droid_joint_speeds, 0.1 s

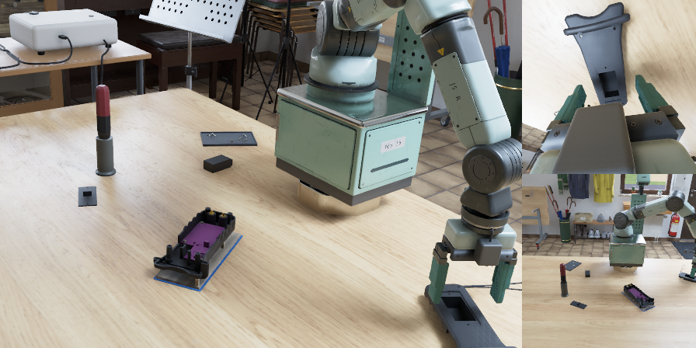R joints -56 59 19 92 -29 35 35, 186 463 830, 0 -1 -100, 83 -56 0, 92. Camera 1019 914 1405, -59 -70 -40, -78 63 6

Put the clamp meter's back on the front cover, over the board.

[-0.03, 0.08, -0.03, -0.06, -0.01, -0.03, 0.01, 0.02]
